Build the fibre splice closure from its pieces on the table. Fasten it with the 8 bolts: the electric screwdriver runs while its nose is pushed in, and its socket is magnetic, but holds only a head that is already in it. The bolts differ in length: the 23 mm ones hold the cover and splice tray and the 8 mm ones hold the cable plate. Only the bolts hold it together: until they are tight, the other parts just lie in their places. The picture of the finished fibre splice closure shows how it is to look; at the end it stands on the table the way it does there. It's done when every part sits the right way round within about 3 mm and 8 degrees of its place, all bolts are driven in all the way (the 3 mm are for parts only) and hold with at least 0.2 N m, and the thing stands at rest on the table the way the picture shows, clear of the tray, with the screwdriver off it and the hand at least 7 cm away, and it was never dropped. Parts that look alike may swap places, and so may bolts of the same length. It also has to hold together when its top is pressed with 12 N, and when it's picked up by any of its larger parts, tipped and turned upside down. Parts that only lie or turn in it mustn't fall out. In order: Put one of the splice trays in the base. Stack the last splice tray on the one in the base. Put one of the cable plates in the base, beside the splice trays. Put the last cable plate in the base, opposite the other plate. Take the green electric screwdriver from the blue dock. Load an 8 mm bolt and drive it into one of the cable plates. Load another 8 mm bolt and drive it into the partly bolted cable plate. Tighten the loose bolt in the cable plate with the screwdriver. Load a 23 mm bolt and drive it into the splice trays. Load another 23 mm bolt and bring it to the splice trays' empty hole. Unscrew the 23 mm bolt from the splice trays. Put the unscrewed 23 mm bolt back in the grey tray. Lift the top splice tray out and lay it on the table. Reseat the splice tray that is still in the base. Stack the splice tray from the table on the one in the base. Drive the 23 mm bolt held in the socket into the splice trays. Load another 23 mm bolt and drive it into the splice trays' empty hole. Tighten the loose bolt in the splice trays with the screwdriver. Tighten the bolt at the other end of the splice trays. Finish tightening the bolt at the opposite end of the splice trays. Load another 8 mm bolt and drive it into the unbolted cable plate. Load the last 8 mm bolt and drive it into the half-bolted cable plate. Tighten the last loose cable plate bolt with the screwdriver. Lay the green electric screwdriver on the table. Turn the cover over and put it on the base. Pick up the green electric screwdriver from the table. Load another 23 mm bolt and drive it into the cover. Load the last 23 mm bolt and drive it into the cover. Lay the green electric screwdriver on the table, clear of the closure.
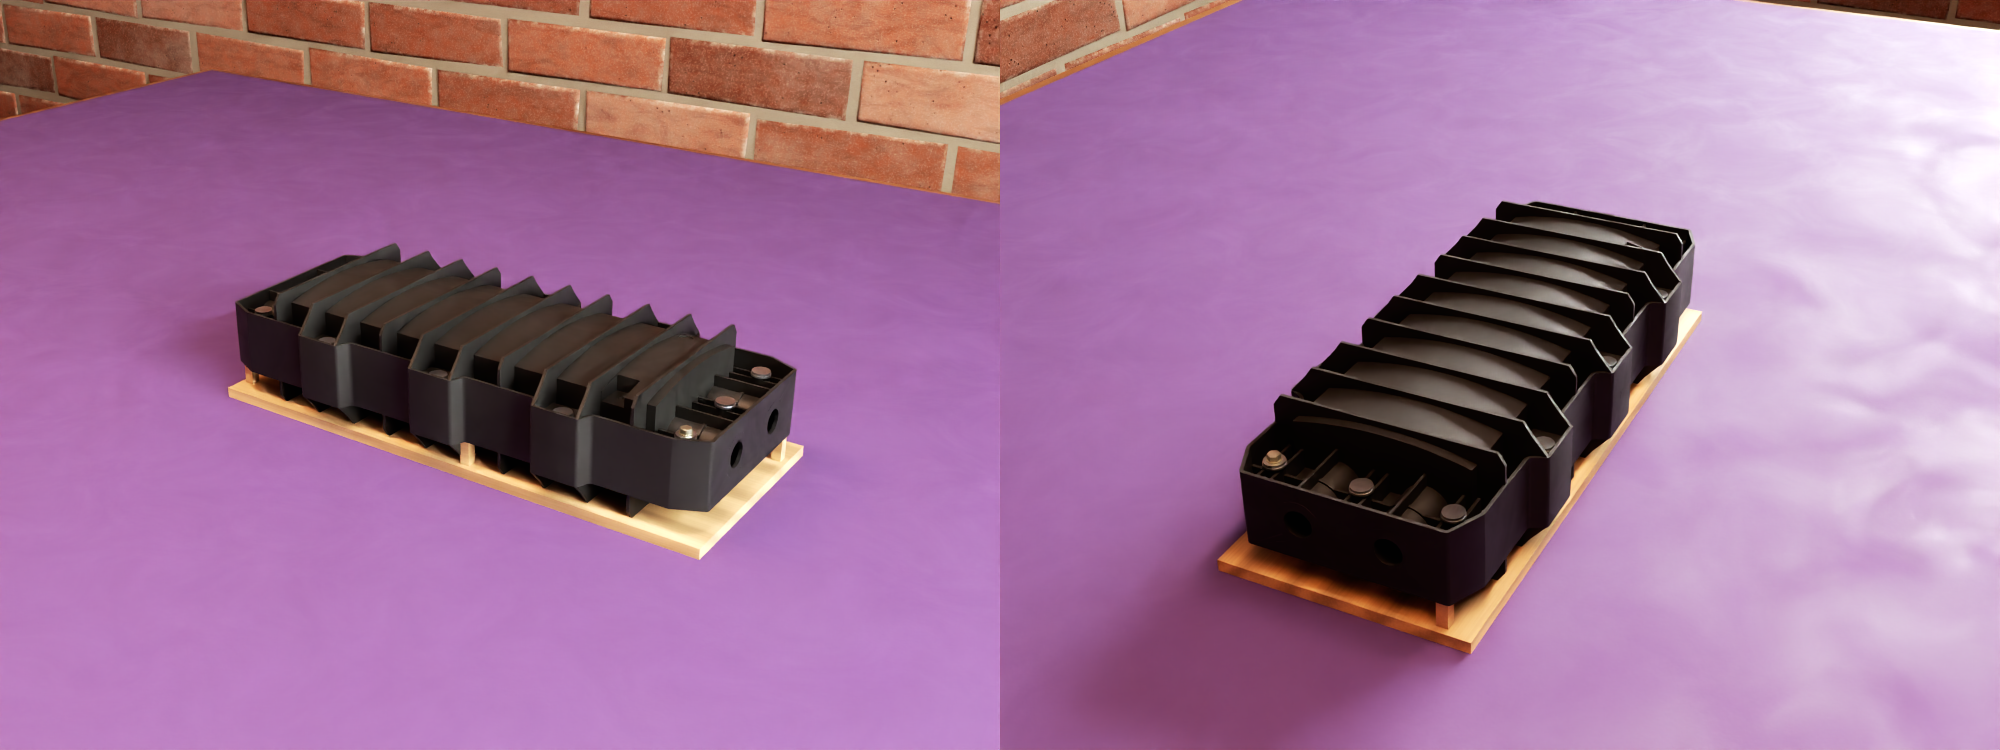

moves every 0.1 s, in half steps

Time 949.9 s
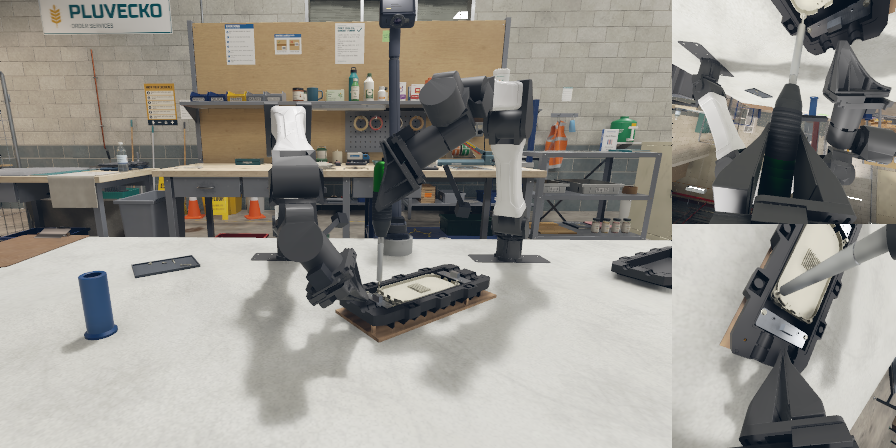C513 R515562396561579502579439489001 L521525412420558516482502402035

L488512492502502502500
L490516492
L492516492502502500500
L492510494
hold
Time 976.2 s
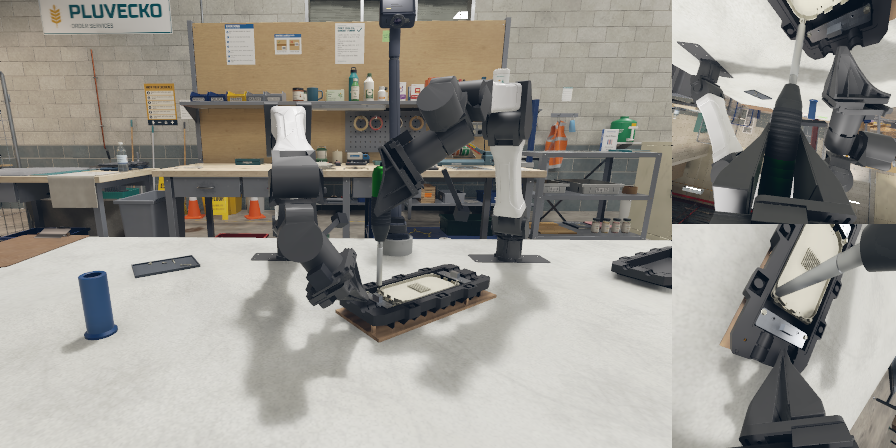C513 R515562396561579502579439489001 L521527411421559516483504402035

hold
hold
hold
hold
hold
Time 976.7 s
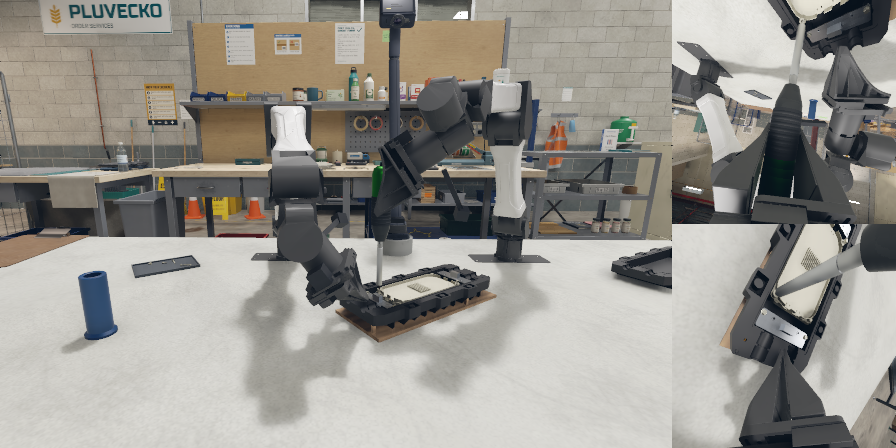C513 R515562396561579502579439489001 L521527411421559516483504402035

hold
hold
hold
hold
hold
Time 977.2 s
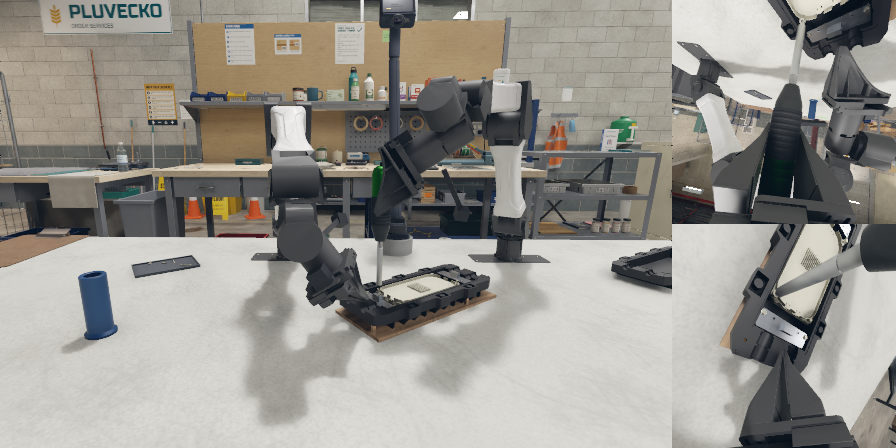C513 R515562396561579502579439489001 L520527411421559516483504402035

hold
hold
hold
hold
hold
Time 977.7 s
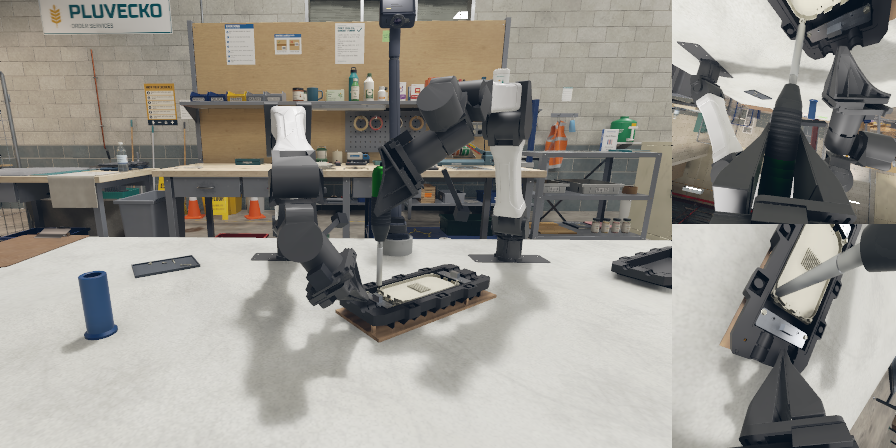C513 R515562396561579502579439489001 L520527411421559516483504402035

hold
hold
hold
hold
hold
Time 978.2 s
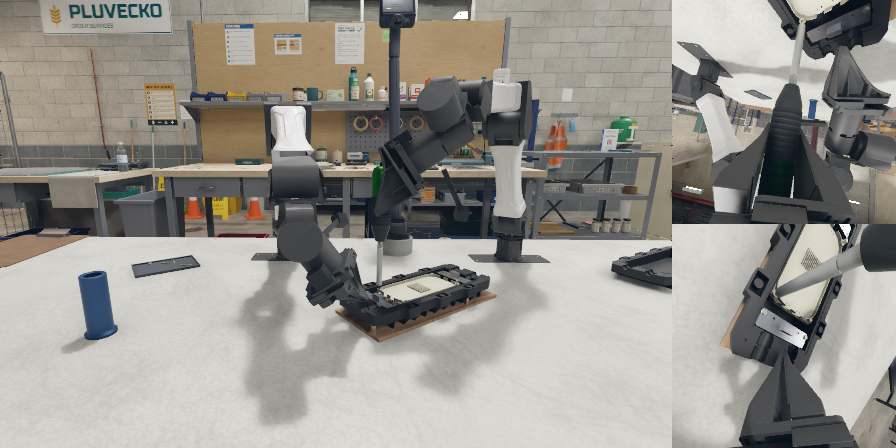C513 R515562396561579502579439489001 L520527411421558516483504402035

hold
hold
hold
L492488492496502506500
L494448498490502514500
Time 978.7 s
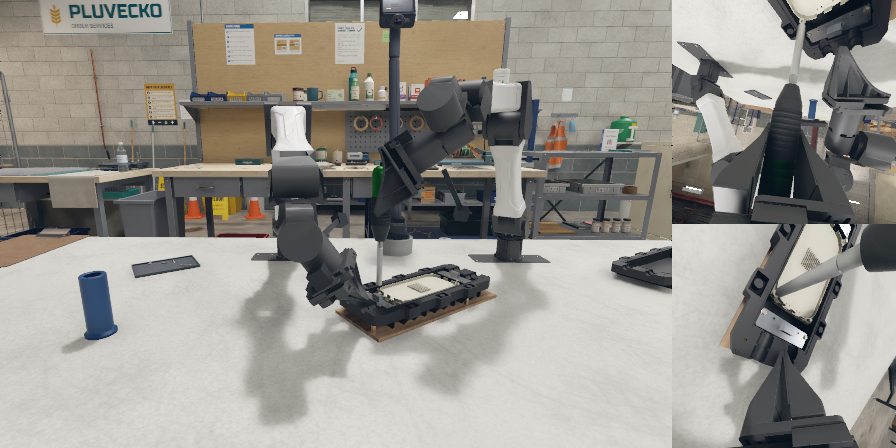C513 R515562396561579502579439489001 L521527411421558516483504402035

L494420502484504520500
L494418502
hold
hold
hold
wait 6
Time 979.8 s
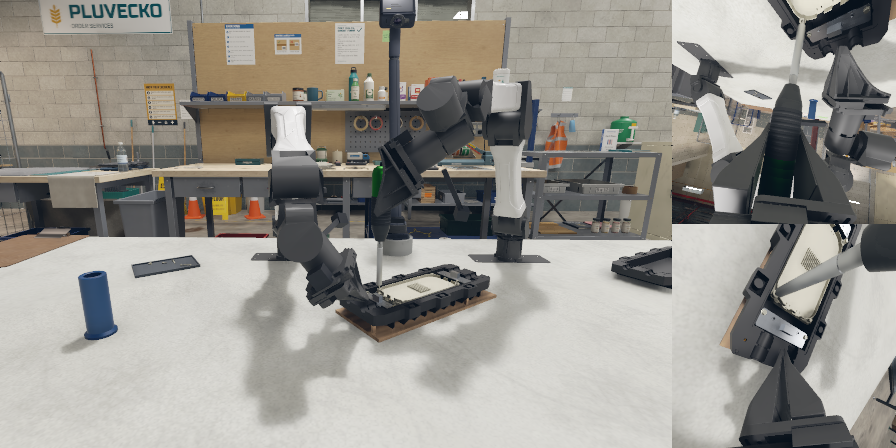C513 R515562396561579502579439489001 L521527411420558516483504402035

hold
hold
hold
hold
hold
hold
hold
hold
hold
hold
hold
hold
hold
hold
hold
L492424502
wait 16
L494438494486500514500
L494456484488494508500
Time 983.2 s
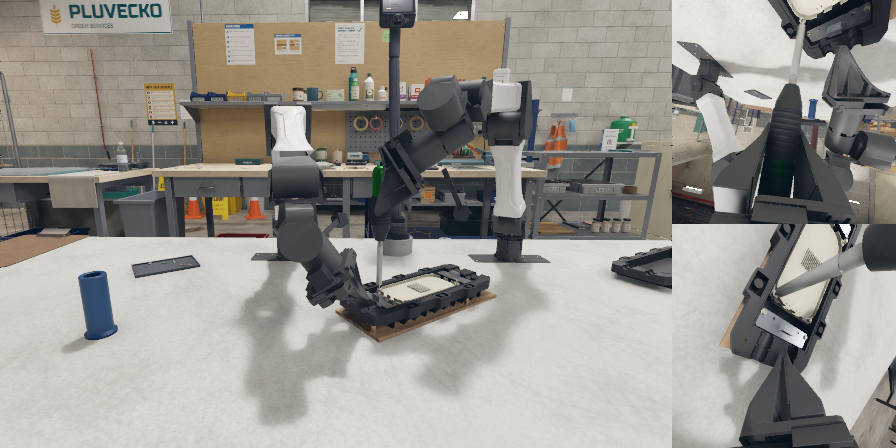C513 R515562396561579502579439489001 L521527411420558516483504402035

L494460486490496508500
L490458492490500512500
L488454496492502514500
hold
hold
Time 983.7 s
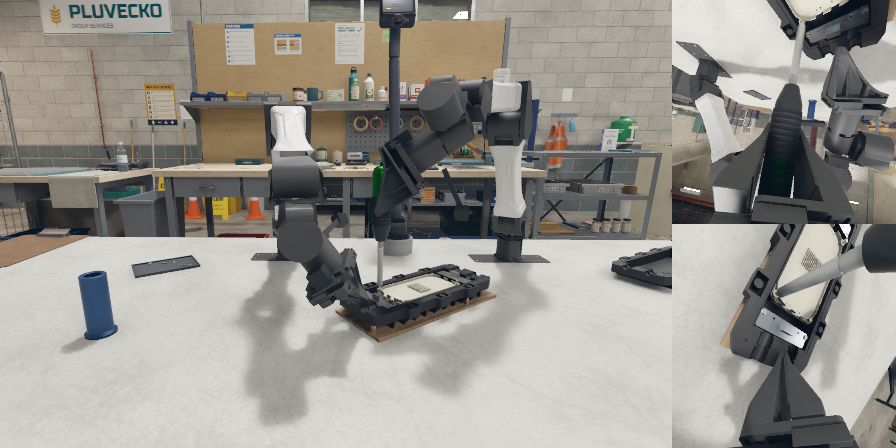C513 R515562396561579502579439489001 L521527411420559515484504401035

hold
hold
hold
hold
hold
hold
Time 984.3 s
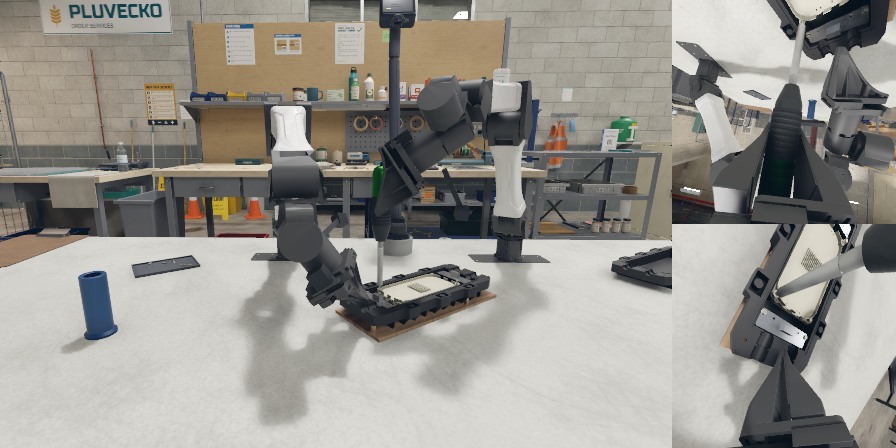C513 R515562396561579502579439489001 L521527411420559515484504401035

hold
hold
hold
hold
hold
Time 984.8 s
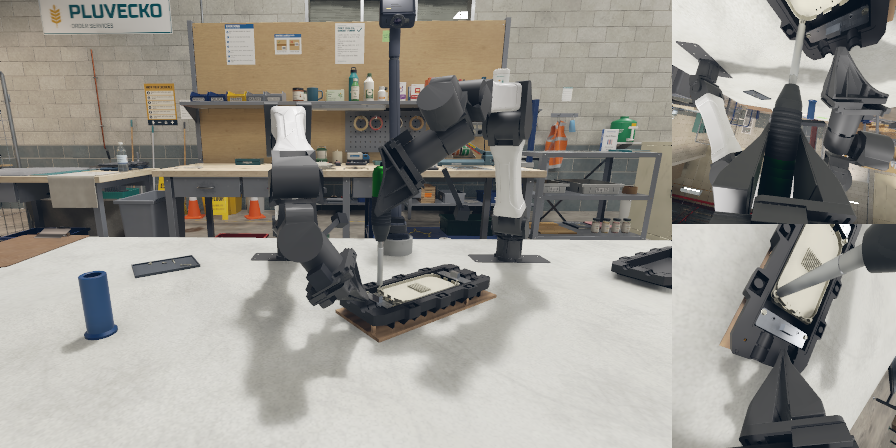C513 R515562396561579502579439489001 L521527411420559515484504401035

hold
hold
hold
hold
hold
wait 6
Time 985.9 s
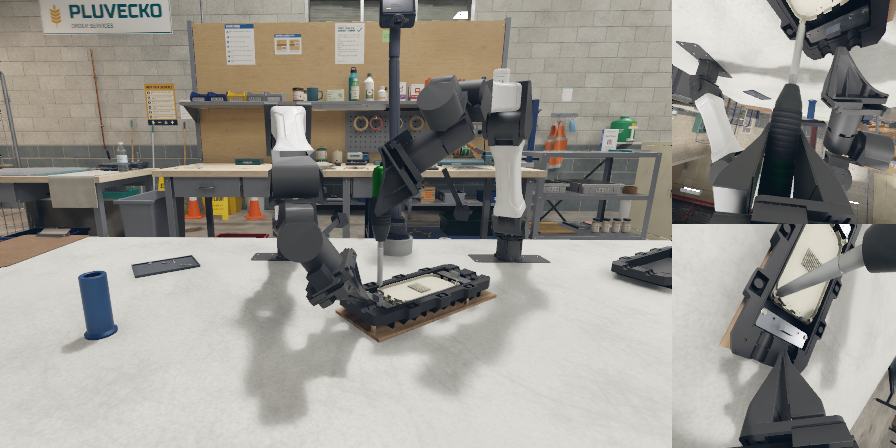C513 R515562396561579502579439489001 L521527411420559515484504401035

hold
hold
hold
hold
hold
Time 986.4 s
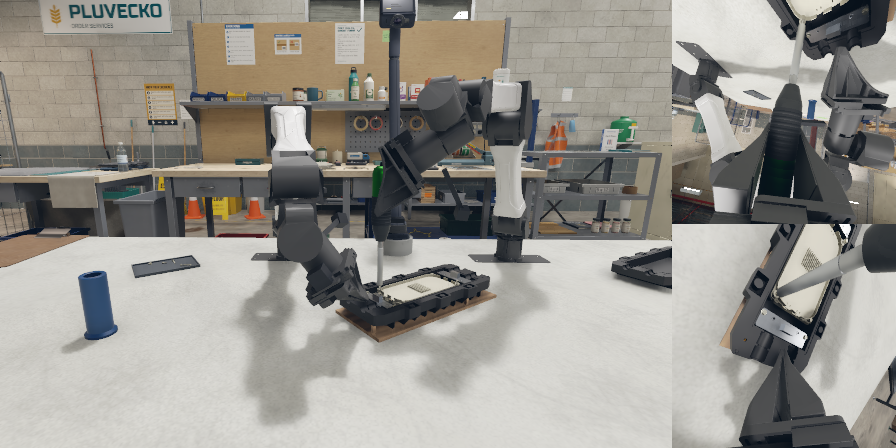C513 R515562396561579502579439489001 L521527411420559515484504401035

hold
hold
hold
hold
hold
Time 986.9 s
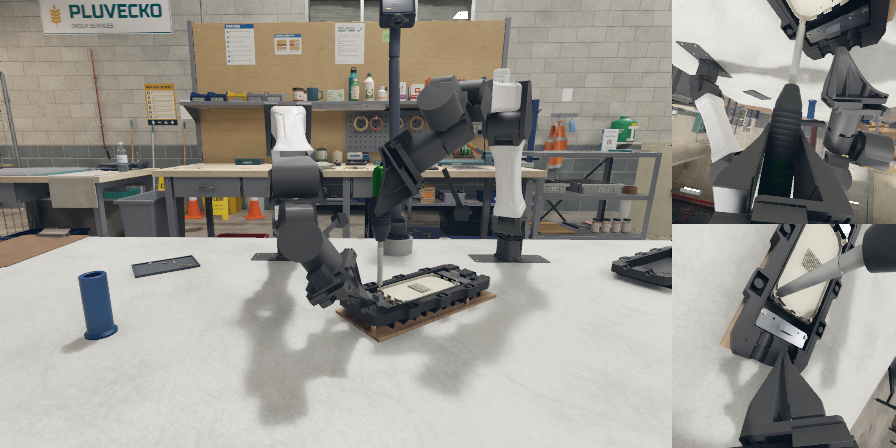C513 R515562396561579502579439489001 L521527411420559515484504401035

hold
hold
hold
hold
hold
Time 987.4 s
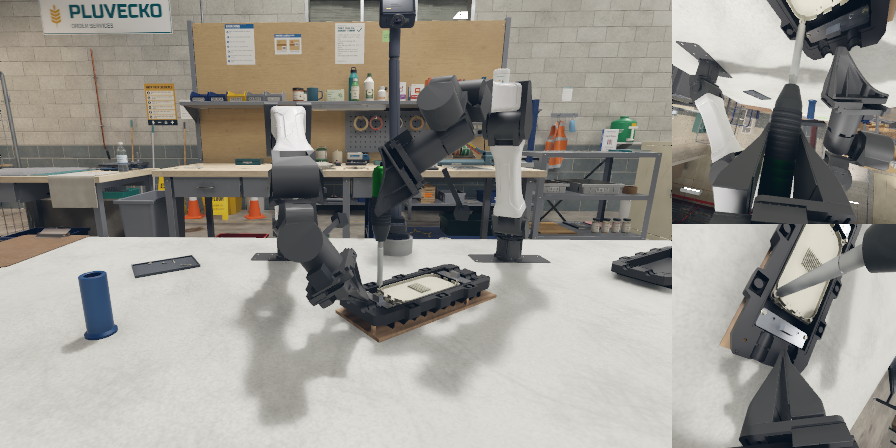C513 R515562396561579502579439489001 L521527411420559515484504401035

hold
hold
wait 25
L486462496492504514500
L486480492496504510500
L484494490498504508500
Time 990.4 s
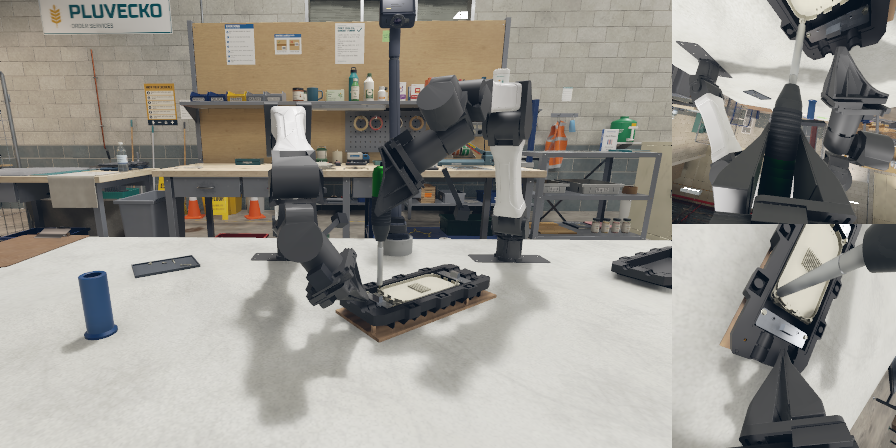C513 R515562396561579502579439489001 L521527411420559515484504401035

L486500490500502506500
L486502490
L488502490
hold
hold
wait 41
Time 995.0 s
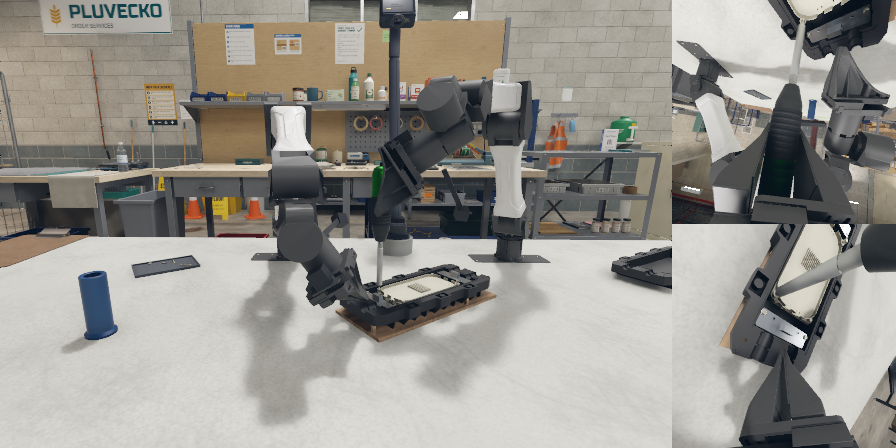C513 R515562396561579502579439489001 L521527411421559516484505401035

hold
hold
hold
hold
hold
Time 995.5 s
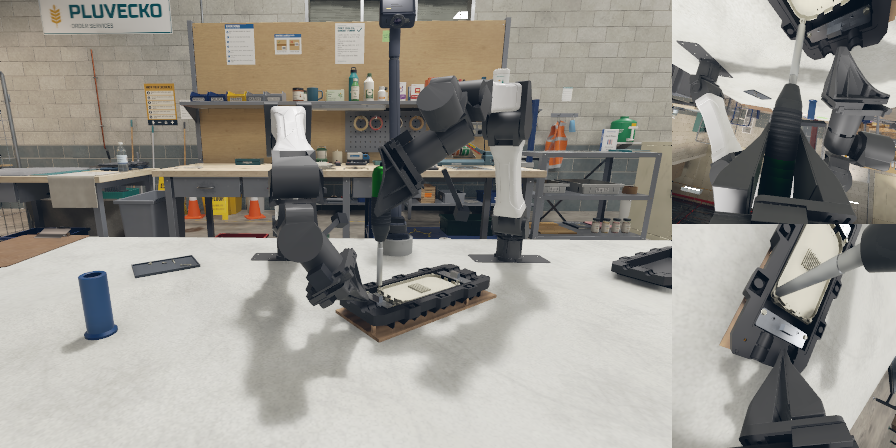C513 R515562396561579502579439489001 L521527411420559516484505401035

hold
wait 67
L488502490500502504500
L492512492502502500500
L498528494504500494500
L508546492506498488500
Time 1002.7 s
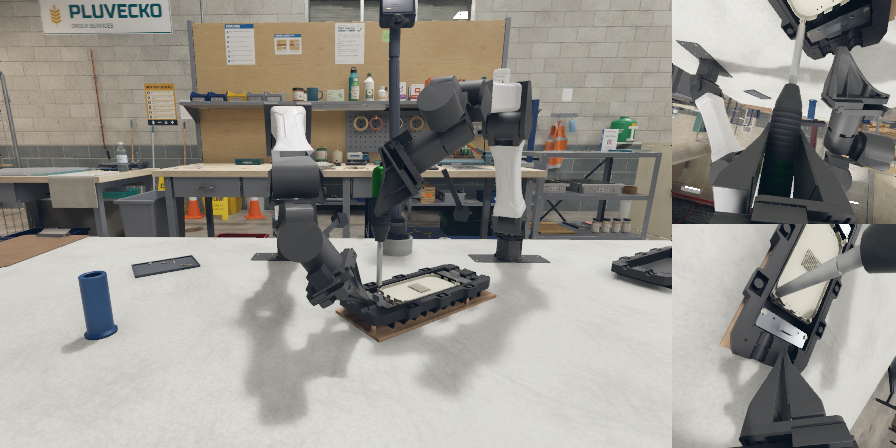C513 R515562396561579502579439489001 L521528411421559516484505401035

L518566488506494480500
L528580485506492474500
L534592483507492468500
L538594483507490468500
L538594483
L538592485507490468500
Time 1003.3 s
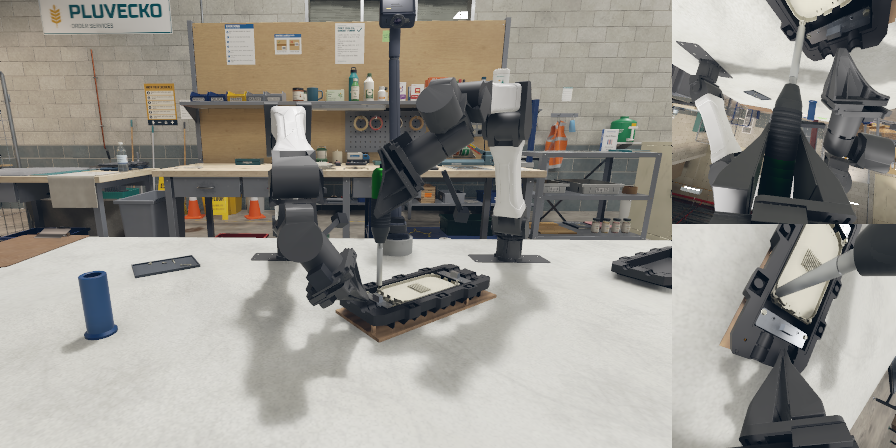C513 R515562396561579502579439489001 L521529410421560516484505401035

hold
hold
hold
L534592489509492470500
L532590491511494470500
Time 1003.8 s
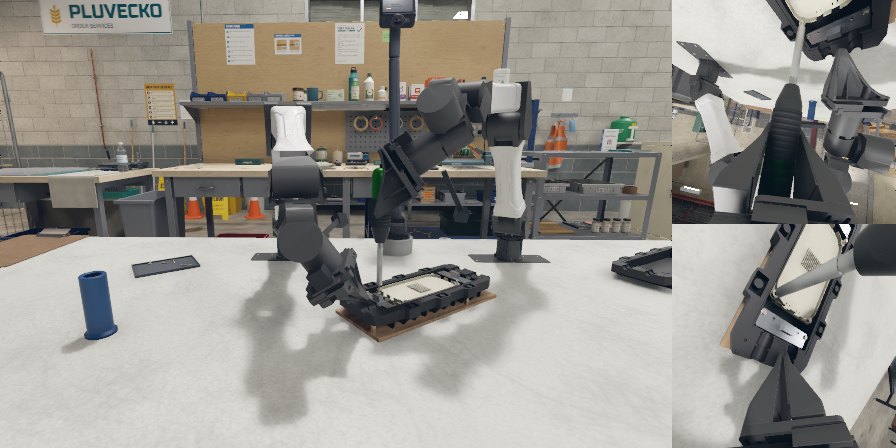C513 R515562396561579502579439489001 L521529410421560516484505401035

L526586496512494474500
L520582502514496476500
L518580504516496478500
hold
hold
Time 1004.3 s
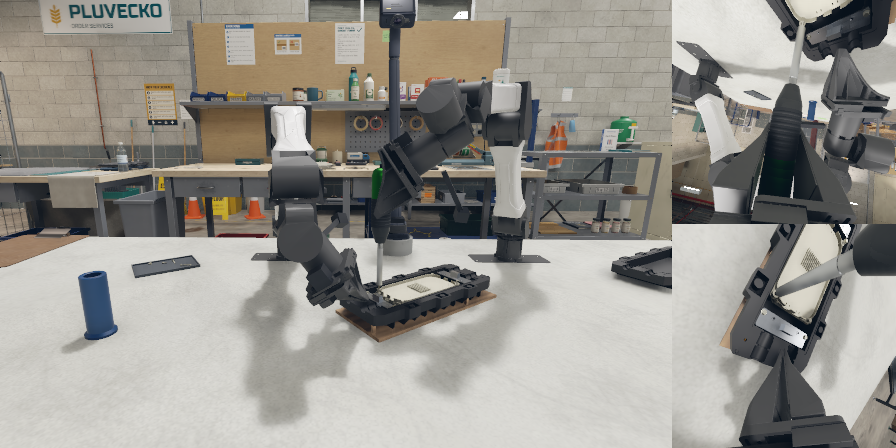C513 R515562396561579502579439489001 L521529411421559516484505401035

hold
hold
hold
hold
hold
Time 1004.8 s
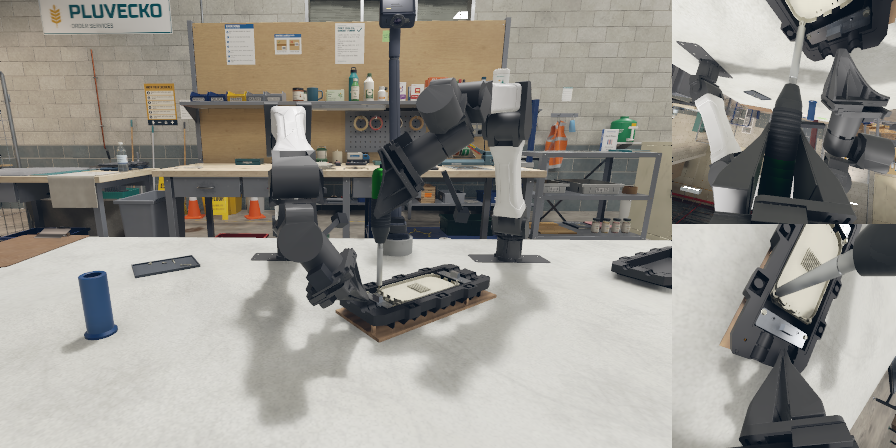C513 R515562396561579502579439489001 L521529411421559516484505401035

hold
hold
hold
hold
hold
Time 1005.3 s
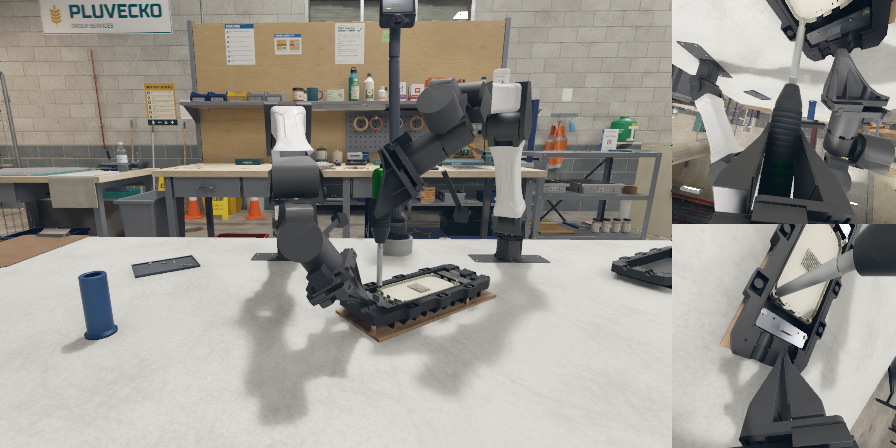C513 R515562396561579502579439489001 L521529411421559516484505401035

hold
hold
hold
hold
hold
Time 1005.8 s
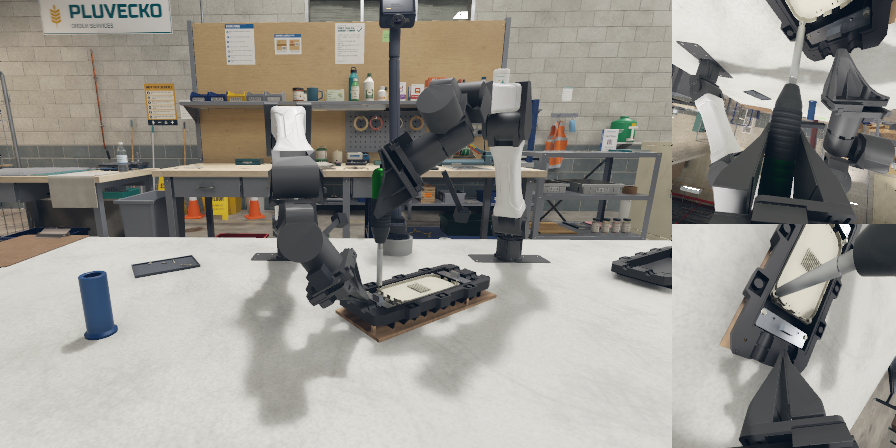C513 R515562396561579502579439489001 L521529411421559516484505401035

hold
hold
hold
hold
hold
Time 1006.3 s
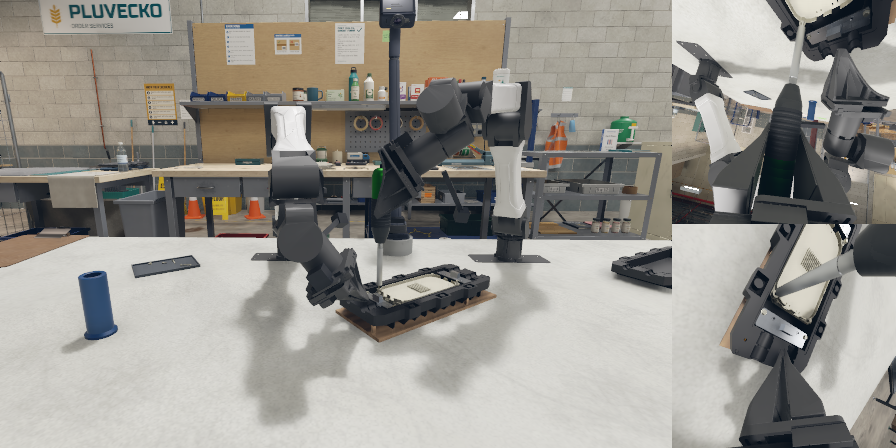C513 R515562396561579502579439489001 L521529411421559516484505401035

hold
hold
hold
hold
hold
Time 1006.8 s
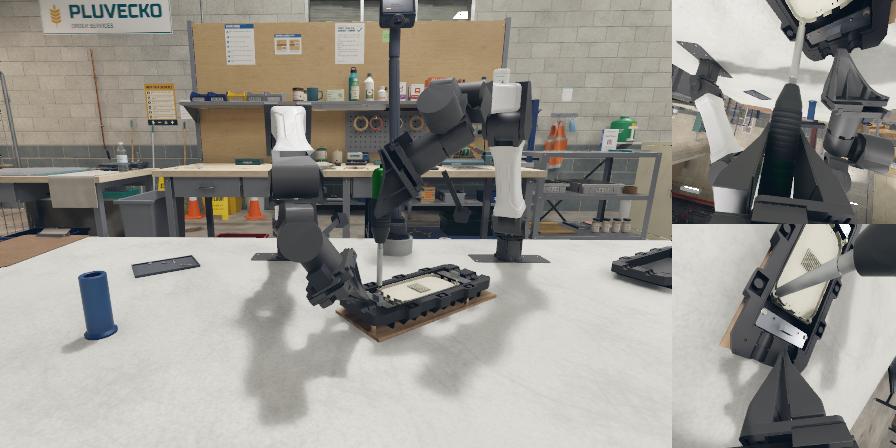C513 R515562396561579502579439489001 L521529411421559516484505401035

hold
hold
L518582502
hold
hold
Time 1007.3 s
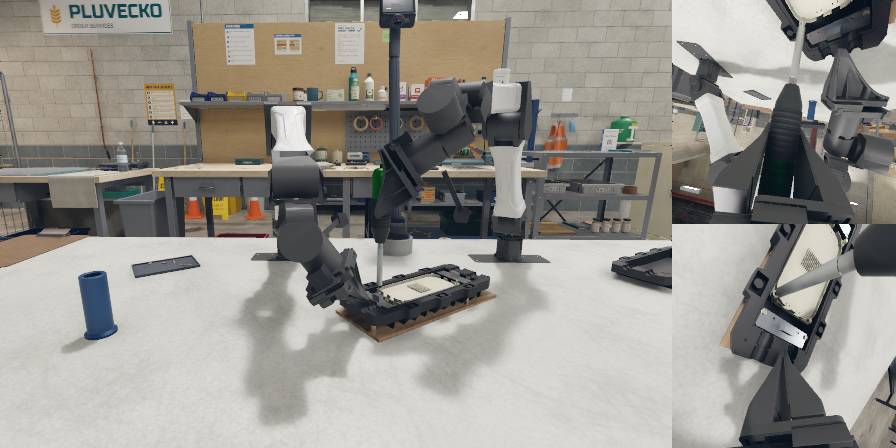C513 R515562396561579502579439489001 L521529411421559516484505401035

hold
L518584502
hold
hold
hold
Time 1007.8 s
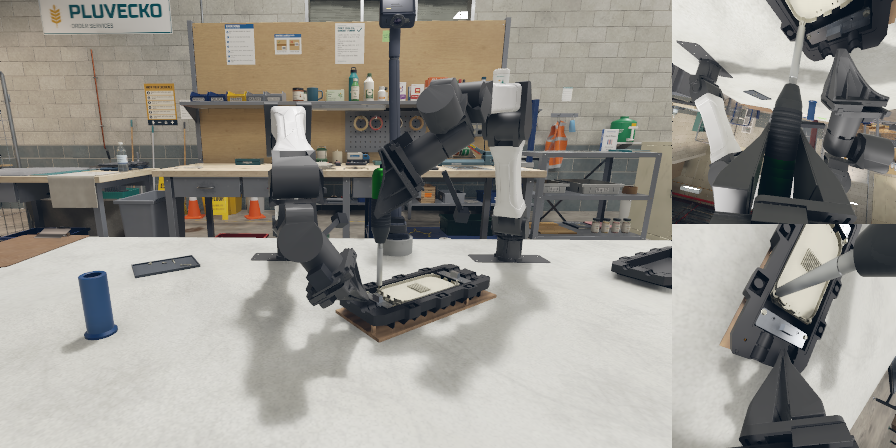C513 R515562396561579502579439489001 L521529411421559516484506401035

hold
hold
hold
hold
hold
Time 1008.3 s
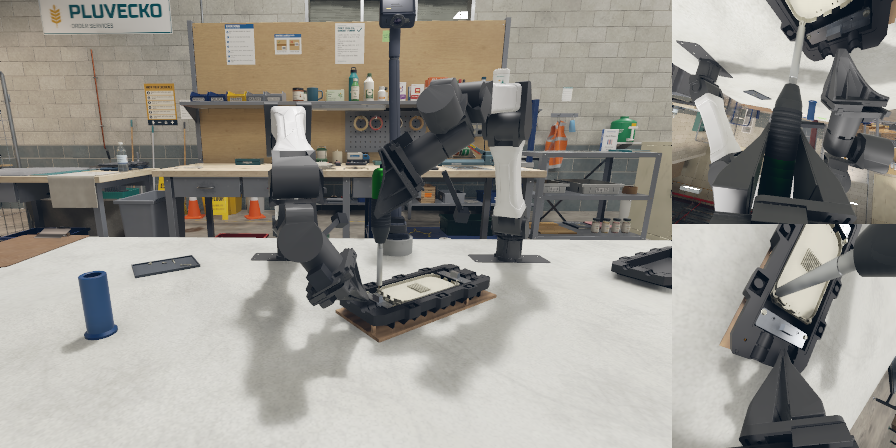C513 R515562396561579502579439489001 L521529411421559516484506401035

hold
hold
hold
hold
L518586502
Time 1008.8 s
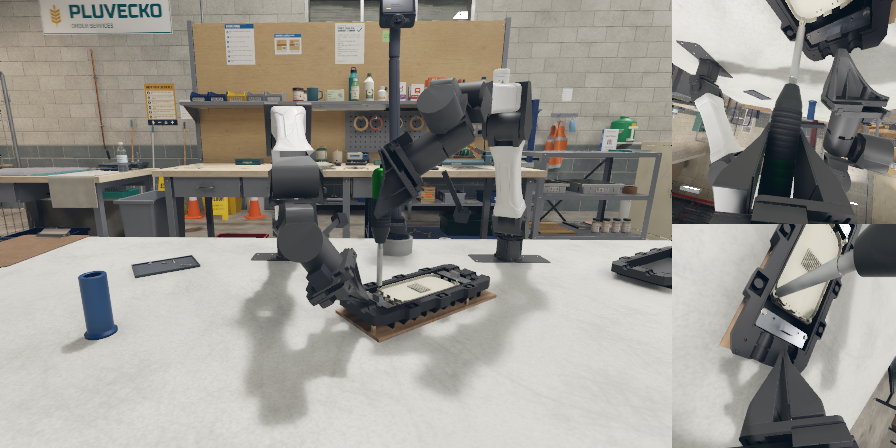C513 R515562396561579502579439489001 L521529411421559516484506401035

hold
hold
L518586500
hold
hold
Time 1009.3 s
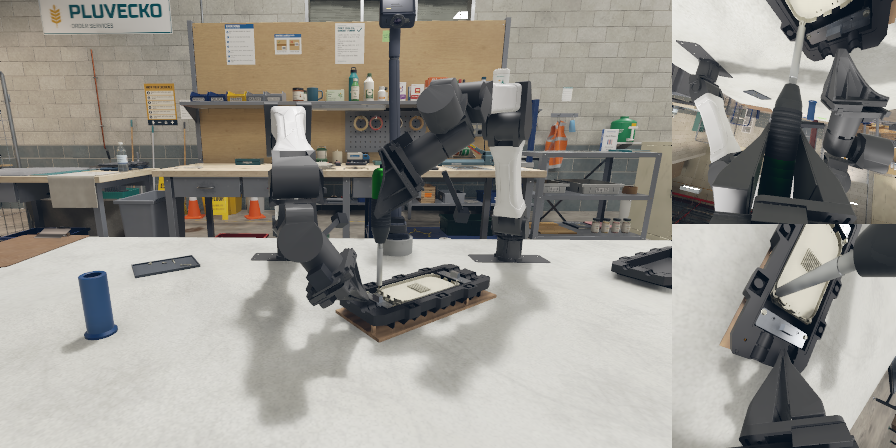C513 R515562396561579502579439489001 L521529411421559516484506401035

hold
hold
hold
L518588500
hold
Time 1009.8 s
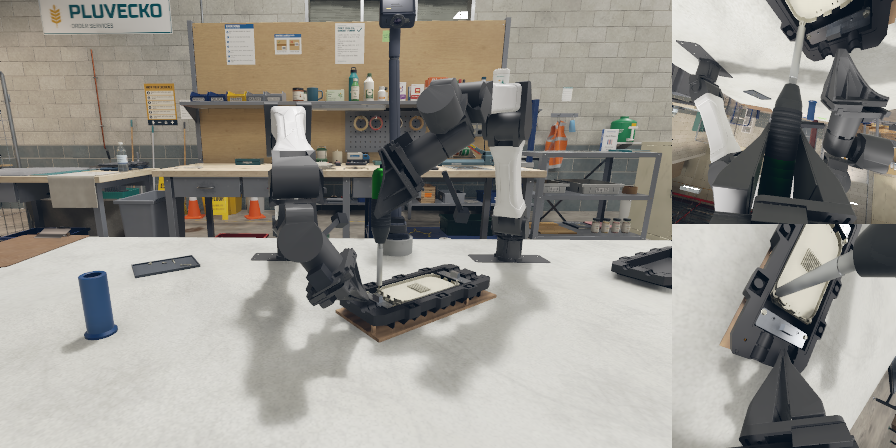C513 R515562396561579502579439489001 L521529411421559516484506401035

hold
hold
hold
hold
hold
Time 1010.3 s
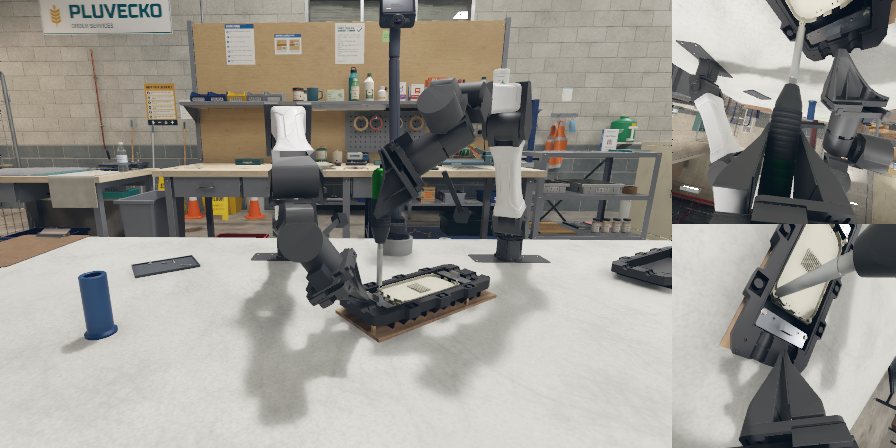C513 R515562396561579502579439489001 L521529410421559516484506401035

hold
hold
hold
L516590500
hold
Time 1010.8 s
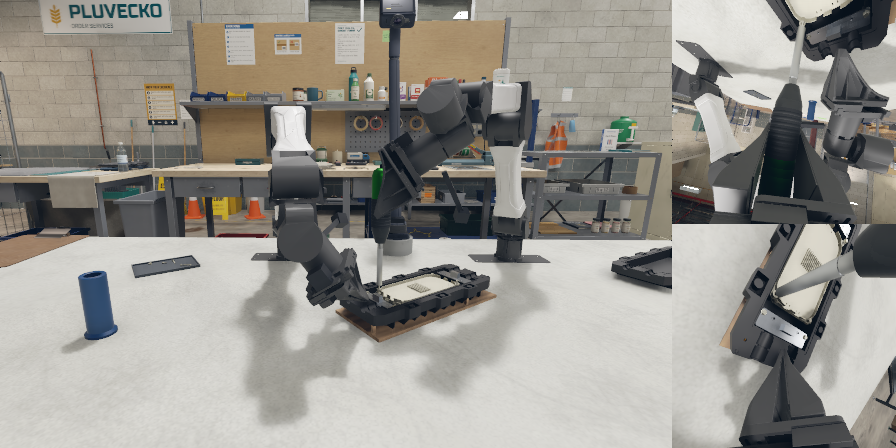C513 R515562396561579502579439489001 L521529411421559516484506401035

L518590502
hold
L518590500
hold
hold
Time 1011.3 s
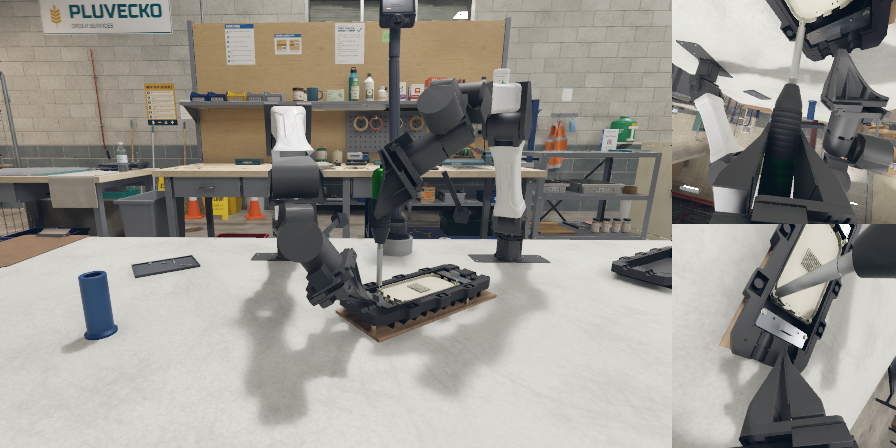C513 R515562396561579502579439489001 L520529410421559516484506401035

hold
hold
L518592500
hold
hold
